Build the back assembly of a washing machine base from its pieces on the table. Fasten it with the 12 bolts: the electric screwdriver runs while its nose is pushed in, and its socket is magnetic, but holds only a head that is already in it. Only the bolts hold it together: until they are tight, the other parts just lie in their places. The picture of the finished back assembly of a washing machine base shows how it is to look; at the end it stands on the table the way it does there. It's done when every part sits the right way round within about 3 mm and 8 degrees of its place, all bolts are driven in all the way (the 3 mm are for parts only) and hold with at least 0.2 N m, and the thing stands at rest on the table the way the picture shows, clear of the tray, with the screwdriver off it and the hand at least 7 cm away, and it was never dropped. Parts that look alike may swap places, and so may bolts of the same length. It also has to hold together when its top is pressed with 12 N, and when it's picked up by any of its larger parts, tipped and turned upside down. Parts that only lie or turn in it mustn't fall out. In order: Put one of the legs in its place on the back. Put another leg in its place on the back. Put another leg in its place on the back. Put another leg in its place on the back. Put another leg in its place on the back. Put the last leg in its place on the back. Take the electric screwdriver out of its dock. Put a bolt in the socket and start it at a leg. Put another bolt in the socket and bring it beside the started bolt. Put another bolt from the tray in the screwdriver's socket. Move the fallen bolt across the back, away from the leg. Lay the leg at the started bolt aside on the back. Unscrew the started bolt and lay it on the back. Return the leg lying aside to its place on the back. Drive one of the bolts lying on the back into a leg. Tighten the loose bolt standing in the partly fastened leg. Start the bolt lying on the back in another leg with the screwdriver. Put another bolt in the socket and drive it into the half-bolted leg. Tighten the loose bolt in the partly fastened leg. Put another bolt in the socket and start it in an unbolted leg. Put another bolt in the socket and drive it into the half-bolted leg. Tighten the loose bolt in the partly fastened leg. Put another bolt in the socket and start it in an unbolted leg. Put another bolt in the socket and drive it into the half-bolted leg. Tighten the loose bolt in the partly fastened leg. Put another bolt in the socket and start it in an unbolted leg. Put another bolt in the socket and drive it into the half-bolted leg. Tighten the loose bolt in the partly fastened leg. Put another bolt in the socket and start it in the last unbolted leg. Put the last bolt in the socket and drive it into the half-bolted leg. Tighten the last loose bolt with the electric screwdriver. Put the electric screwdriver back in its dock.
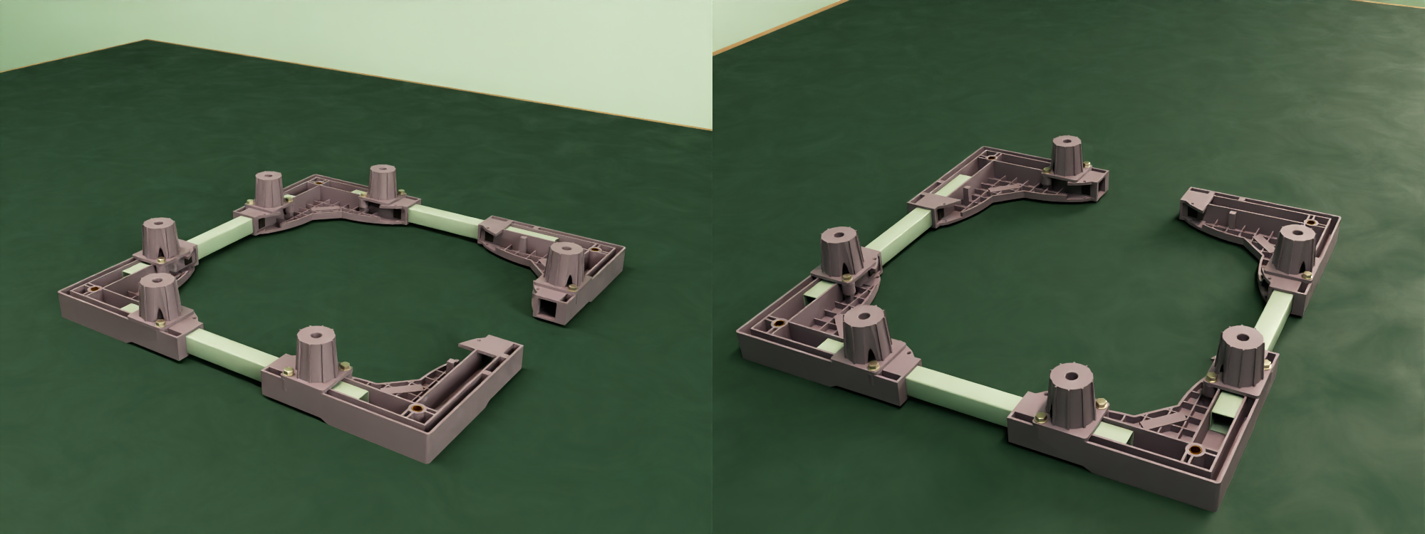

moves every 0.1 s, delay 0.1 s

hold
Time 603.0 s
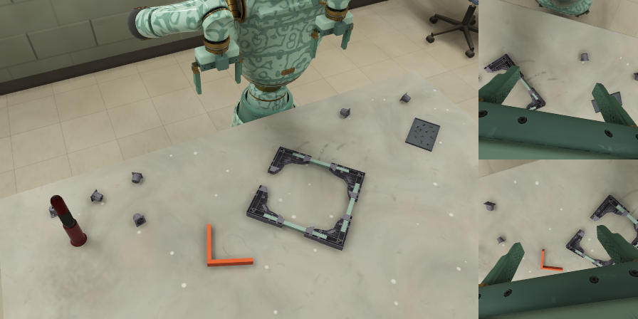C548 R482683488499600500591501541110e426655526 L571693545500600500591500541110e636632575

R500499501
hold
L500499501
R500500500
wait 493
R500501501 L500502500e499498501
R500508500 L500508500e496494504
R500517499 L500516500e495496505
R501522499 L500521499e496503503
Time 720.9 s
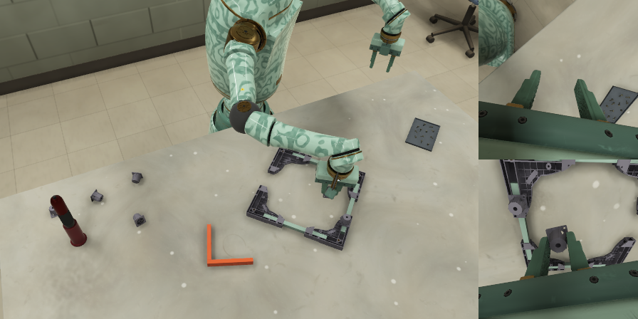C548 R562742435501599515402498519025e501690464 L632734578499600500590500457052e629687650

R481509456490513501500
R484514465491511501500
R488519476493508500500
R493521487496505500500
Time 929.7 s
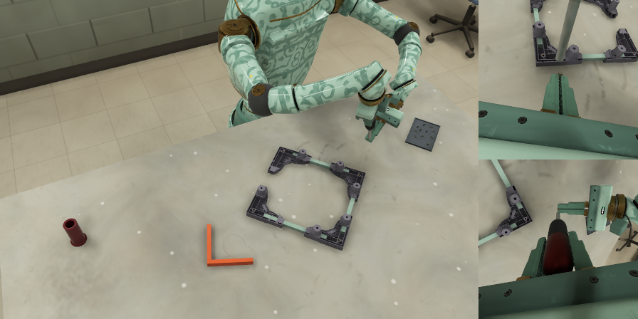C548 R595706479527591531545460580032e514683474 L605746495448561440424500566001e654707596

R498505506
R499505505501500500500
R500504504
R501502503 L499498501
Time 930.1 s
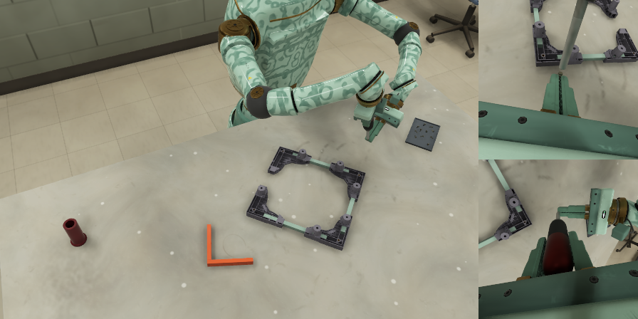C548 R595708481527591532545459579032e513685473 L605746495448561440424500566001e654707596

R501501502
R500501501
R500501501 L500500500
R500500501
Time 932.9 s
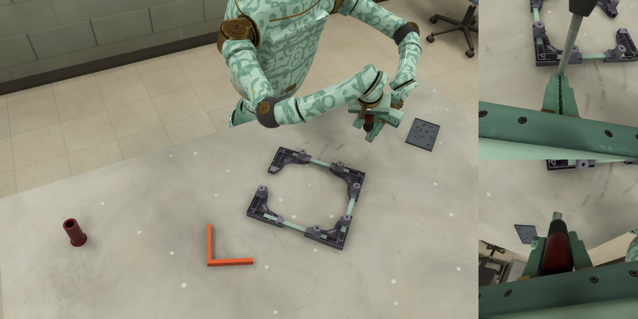C548 R595710482527591532406519527032e520698478 L605746495448561440424500566001e654707596

hold
hold
R499500501
hold
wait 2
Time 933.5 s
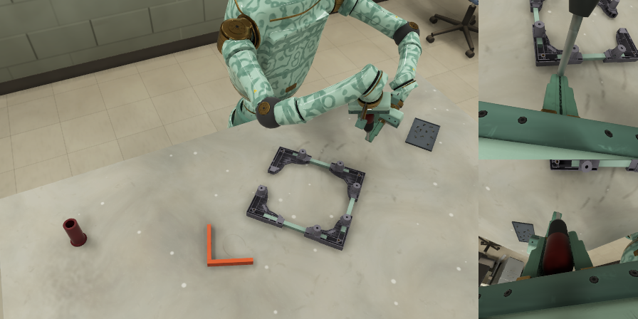C548 R595710482528591531405521522032e520698478 L605746495448561440425500566001e654707596

hold
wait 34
L500499501500500500540
L500499501500500500540
L499499500500500500533
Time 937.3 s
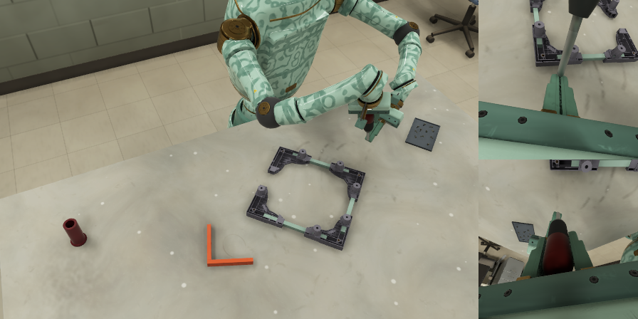C548 R595710482527591531405521522032e520699478 L605746495448561440425500566013e654707596

hold
L499500501
hold
hold
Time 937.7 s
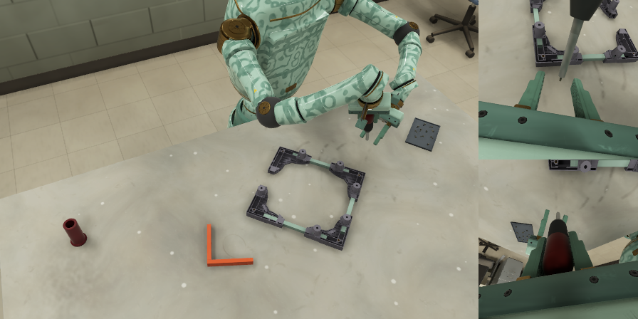C548 R595711482527591532405520522032e520698478 L605746494448561440425500566041e654707596

hold
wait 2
L500499501
R499495500 L502497503
R498492498 L504494505
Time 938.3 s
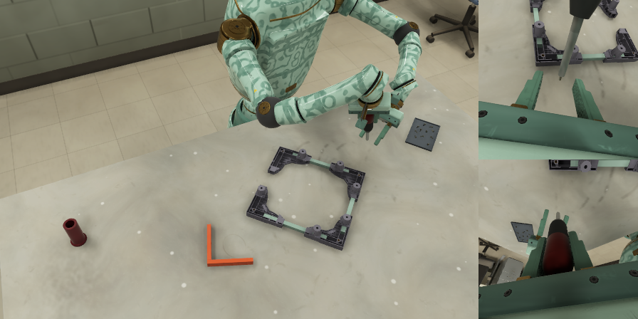C548 R595710482527591532405520522032e520698478 L605746495448561441425500566046e654707596

R493489496500502501500 L507491509499500499500
R486488494500505502500 L510490513498502497500
R477490492501510504500 L514491515497507492500
R469494490501515507500 L518494515495513486500
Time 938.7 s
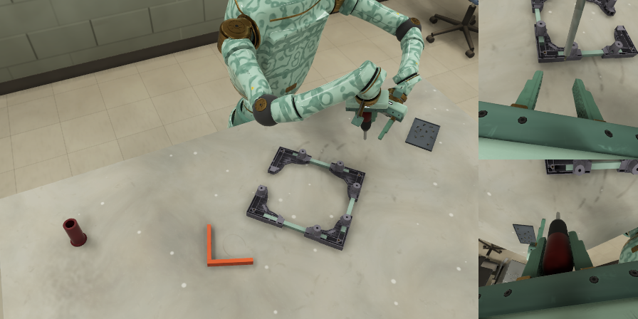C548 R591706480526592530406518527032e518695476 L609743499449562440426504567046e656705601

R463497488501519509500 L521500515492519480500
R460498488501521510500 L523506514490524475500
R458499488501522510500 L525507514490528472500
R457501489500523510500 L526507515490530471500
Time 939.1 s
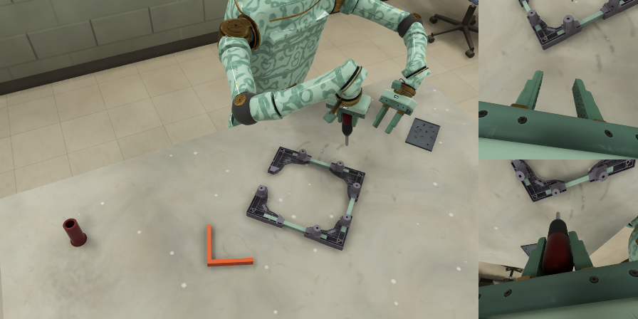C548 R575706475522595524416505554032e502689472 L620744505453571447456533584046e658703605

R458502489500523510500 L526508515490531472500
R459501490500523509500 L526508515491532474500
R459502489499523509500 L526509515493534475500
R458502488499523508500 L525509514494535475500
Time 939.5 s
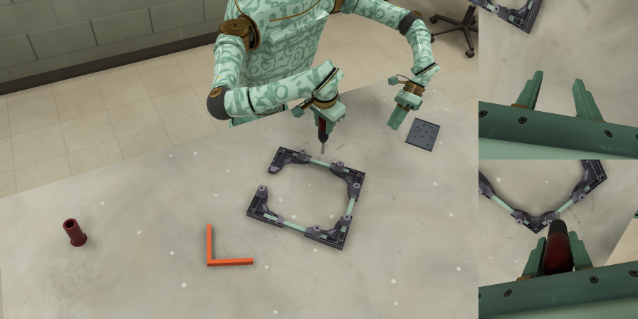C548 R557707470516597517440496580032e485684471 L632747511462582457517552584046e659702607

R457502488499524508500 L525508514495535476500
R457503489498524507500 L526508515495536478500
R458503489497524507500 L527507516496537479500
R457502488498524507500 L526507516498538480500
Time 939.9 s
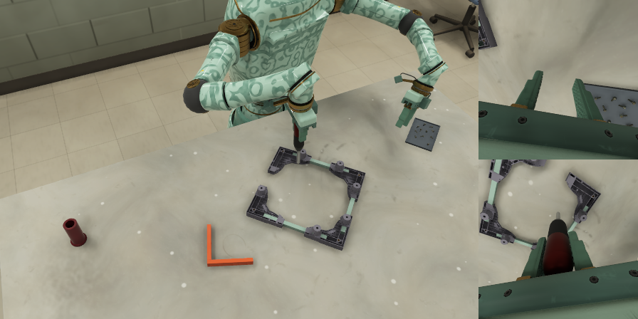C548 R538709465509599509472494596032e469680474 L643751517471590468573542554046e660702607

R457503488497524506500 L526507516499539481500
R459505489497523505500 L526508516500539483500
R463506490497521505500 L526508517501539484500
R469508492497518504500 L526508516502540485500
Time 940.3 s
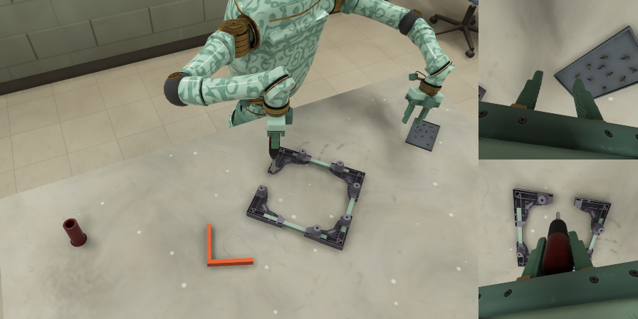C548 R520711459503600503508497600032e455679480 L655754524482596481598519500046e660702608

R480510495498512502500 L526508515503540487500
R489512498499506501500 L525508514504540488500
R495511499499503501500 L524507513505537489500
R498507500 L520505512505533492500
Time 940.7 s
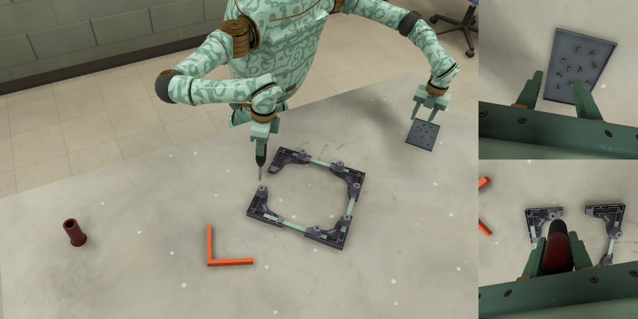C548 R513717457500600500524500597032e448680485 L666758530493600493583502444046e659702607

L515504509504524494500
R500499501 L509503506502515496500
L504501503501508498500
hold
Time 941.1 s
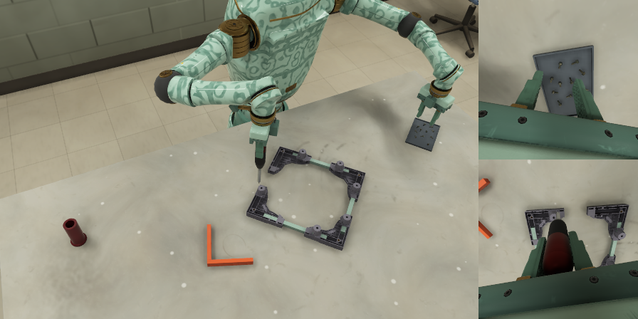C548 R513718457500600499524500597032e447681485 L671760534499600500560500420046e659703606

hold
hold
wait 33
R500500500
R500501500
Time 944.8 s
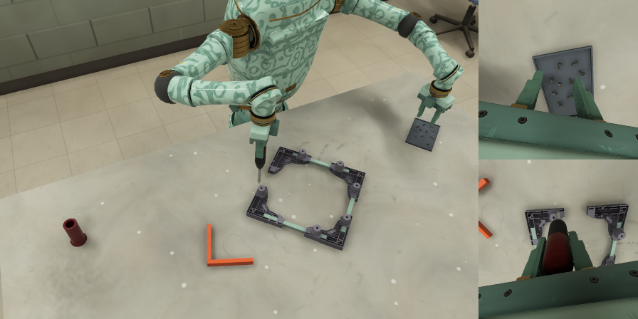C548 R513718457500600499524500597032e447681485 L671760534499600500560500420046e659703606

R500503501 L500500501
R500504501
R500503501
R500503501
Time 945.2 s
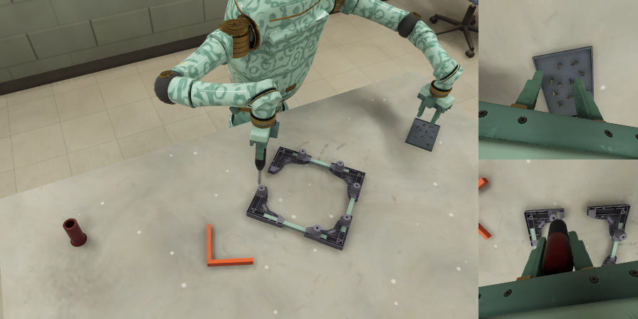C548 R513720457500600500524500597032e447681485 L671760534499600500560500420046e659703606

R500503500
R500503500
R500504501
R499504501
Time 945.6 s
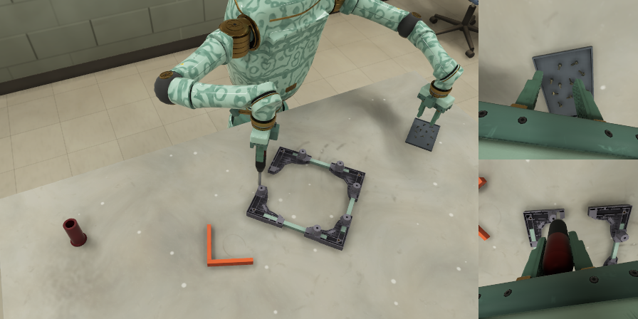C548 R513722457500600500524500597032e447682485 L671760534499600500560500420046e659703606

R499503501
R500503501
R500504500
R500504500
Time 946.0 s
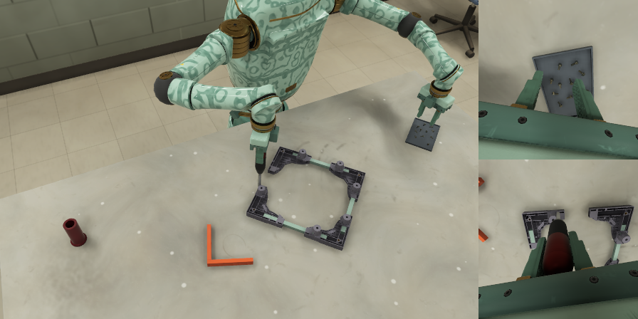C548 R513725457500600500524500597032e447682485 L671760534499600500560500420046e659703606

R500503500
R500498500
hold
hold
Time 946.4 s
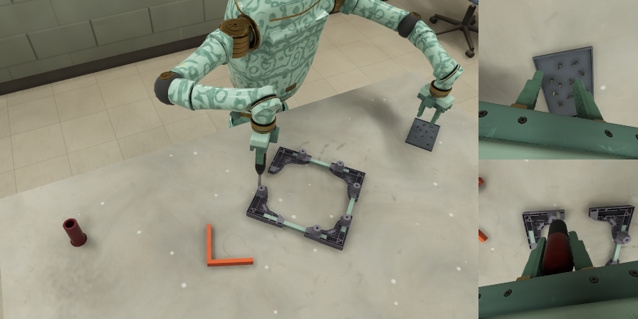C548 R513725457500600500524500597032e447682485 L671760534499600500560500420046e659703606

hold
hold
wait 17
R500499500
hold
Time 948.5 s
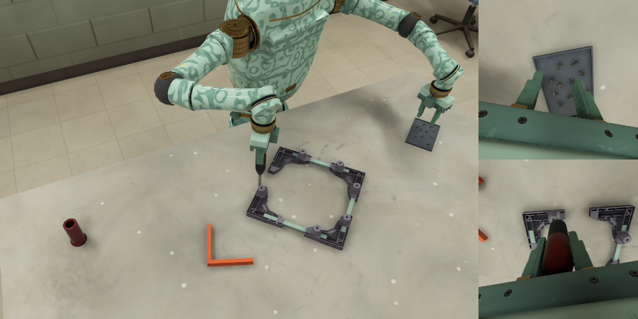C548 R513725457500600500524500597032e447682485 L671760534499600500560500420046e659703606

R500499501
hold
R499499502
R499499501
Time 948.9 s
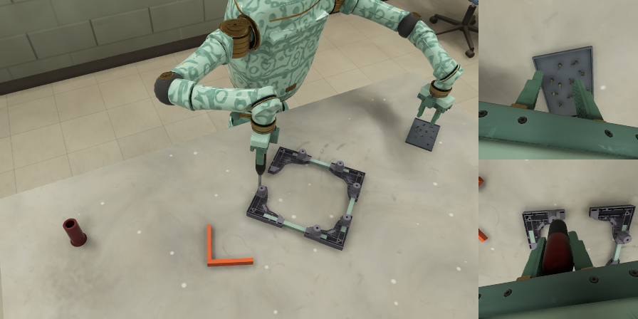C548 R513725457500600499524500597032e447682485 L671760534499600500560500420046e659703606

R499499500
hold
R500499500
hold
R500500501
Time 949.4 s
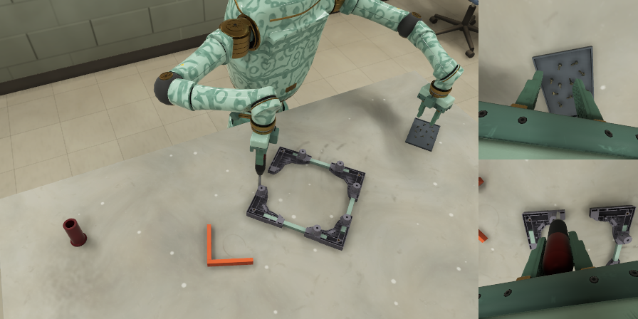C548 R513726457500600500524500597032e447682485 L671760534499600500560500420046e659703606

hold
hold
R500499501
hold
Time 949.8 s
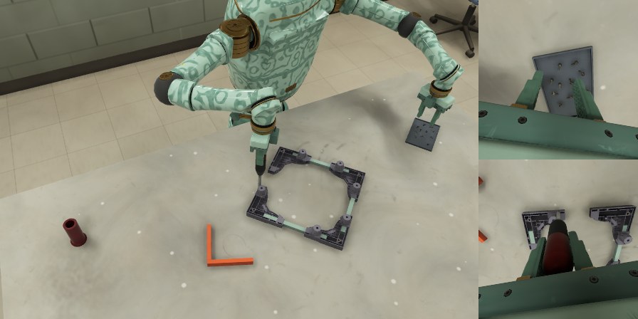C548 R513726457500600500524500597032e447682485 L671760534499600500560500420046e659703606

R500499501
R500499501
R500500501
hold
R499499501
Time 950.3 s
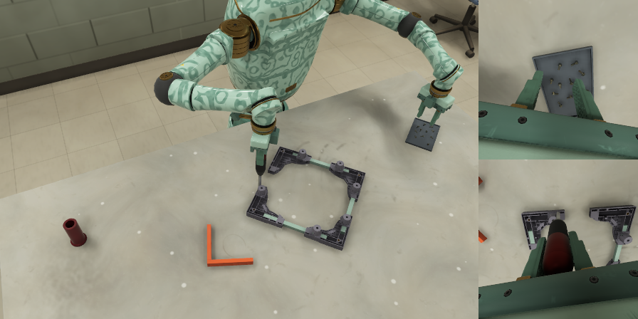C548 R513726457500600499524501597032e447683485 L671760534499600500560500420046e659703606

hold
R499499500
hold
R500499500
hold
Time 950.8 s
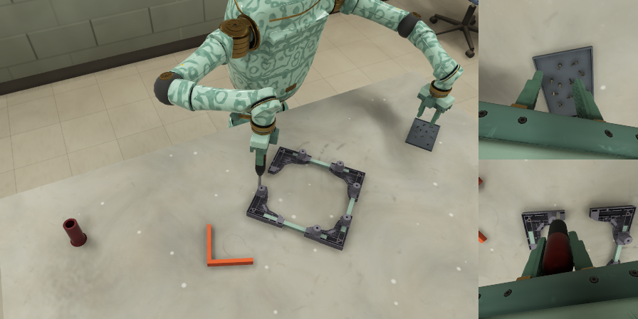C548 R513726457500600500524500597032e447683485 L671760534499600500560500420046e659703606

R500499501
hold
hold
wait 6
Re502512499
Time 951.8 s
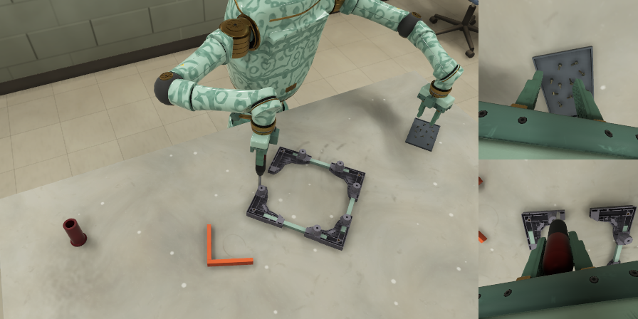C548 R513726457500600499524501597032e447683485 L671760534499600500560500420046e659703606

hold
hold
hold
hold
hold
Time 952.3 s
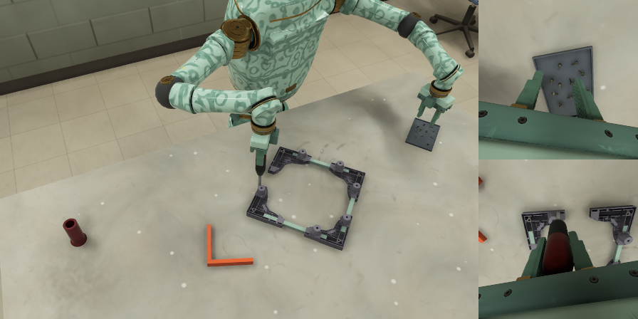C548 R513726457500600499524501597032e447686485 L671760534499600500560500420046e659703606

hold
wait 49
L500499501500500500463
R500501501 L500501500
R500502501 L499503500
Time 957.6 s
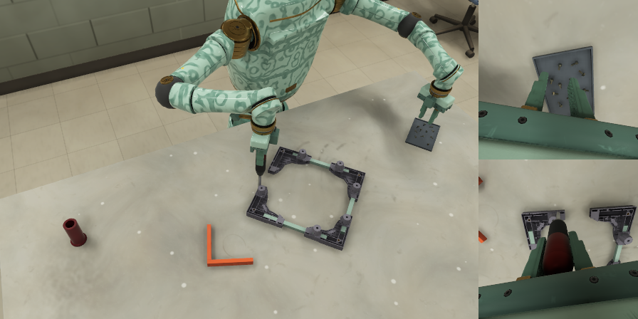C548 R513726457500600499524501597032e447686485 L671760534499600500560500420015e659703606

R500503501 L499506500
R500504501 L499508500
L500509500
R500503500 L500508500
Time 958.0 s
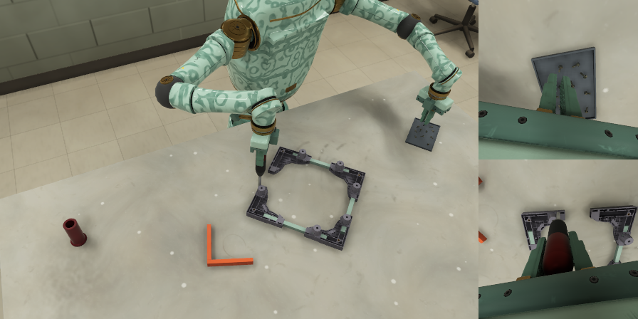C548 R513727457500600499524501597032e447686485 L671763534499600500560500420007e658705606

L500507500
L499507500
L500506501
L500504501
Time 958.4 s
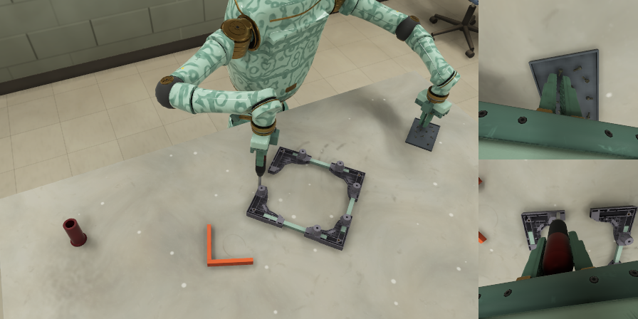C548 R513727457500600499524501597032e447686485 L671766534499600500560500420007e658707606

L500503500
L500503500
hold
R500502501
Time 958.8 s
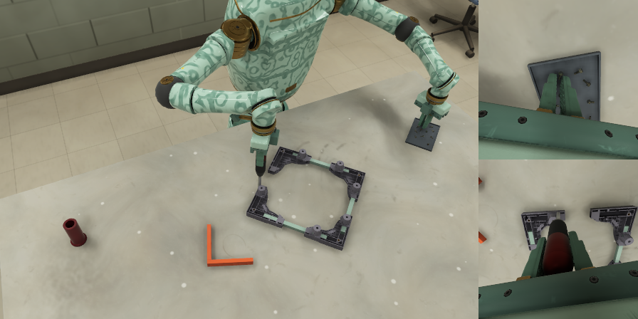C548 R513727457500600499524501597032e447686485 L671768534499600500560500420007e658707606

L500500500500500500493
hold
hold
hold
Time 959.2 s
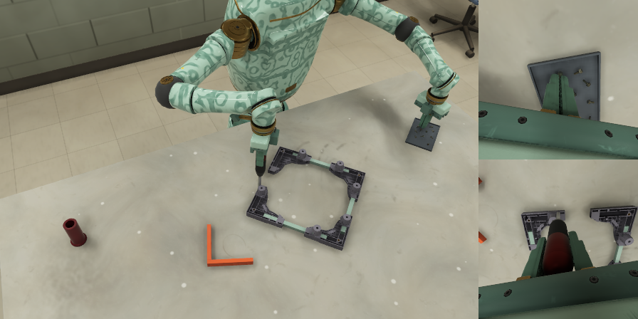C548 R513727457500600499524501597032e447686485 L671768534499600500560500420001e657707606

hold
hold
hold
hold
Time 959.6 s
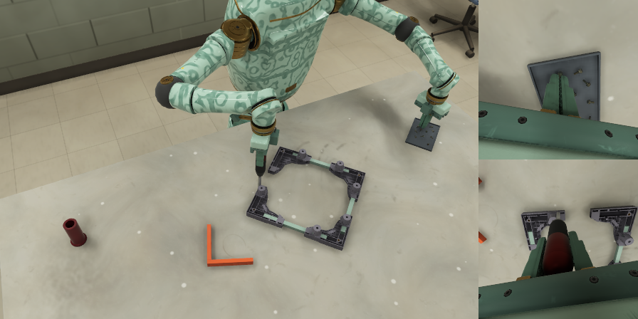C548 R513727457500600499524501597032e447686485 L671768534499600500560500420001e657707606

hold
R500499500
R500498500 L499499500
L499496500
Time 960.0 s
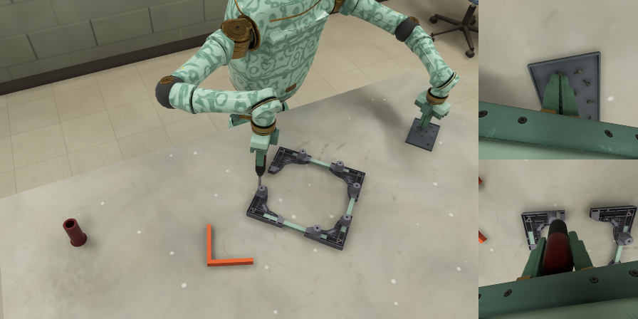C548 R513727457500600499524501597032e447686485 L671768534499600500560500420001e658707606

L500491501
L501484501
L501480501
L500479501
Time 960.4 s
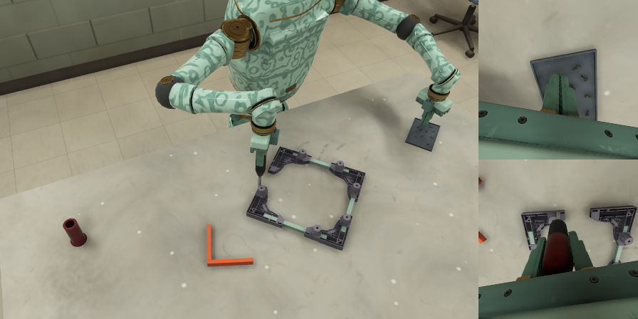C548 R513727457500600499524501597032e447686485 L671763534499600500560500420001e658706606

L500480501
L500485500
L500491500
hold
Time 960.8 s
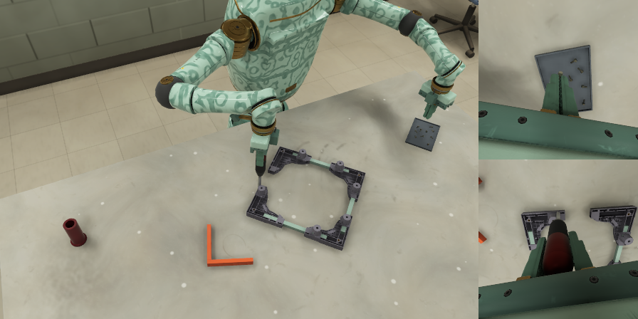C548 R513727457500600499524501597032e447686485 L671756534499600500560500420001e659702607

hold
hold
hold
hold
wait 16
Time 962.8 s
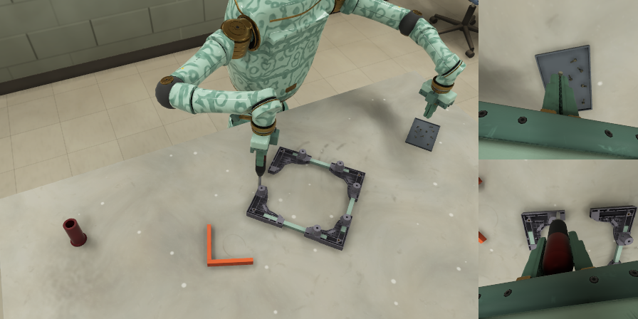C548 R513727457500600499524501597032e447686485 L671755534499600500560500420001e660701607

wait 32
L499499500
R500500501 L497497498499496501500
R499500502 L494494496498490502500
R495501503500500497500 L487490493497481504500
R491501503499500493500 L481485490496472506500
